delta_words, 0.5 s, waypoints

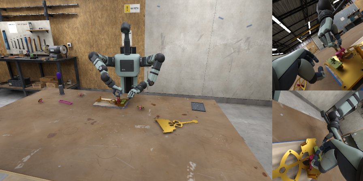R -149 466 1126, -1 100 -6, 96 2 29, 0, tips 15 30 91, 16 45 92, 6 37 56, -9 35 50. L -63 474 1107, -50 75 -43, 26 60 76, 8, tips 15 -25 91, 15 -54 92, 5 -36 62, -8 -34 55. Base. Camera 526, 0 34 94, 100 0 0

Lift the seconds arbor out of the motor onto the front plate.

R left 21 up 2 away 25t500503498i500497498m500500500r500500500 L right 0 open 1t500502500i501501500m500500500r500500500 B500500500
